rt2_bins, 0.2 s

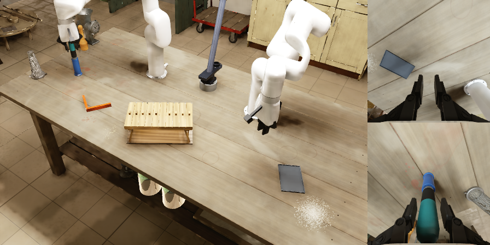R 335 -720 187, 0 0 -100, 87 -50 0, 46. L 369 480 201, 0 0 -100, -45 -89 0, 22. Camera 1419 793 1126, -63 -42 -65, -56 83 0

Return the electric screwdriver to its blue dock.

0 128 128 129 128 128 128 122 128 128 128 128 128 128 192
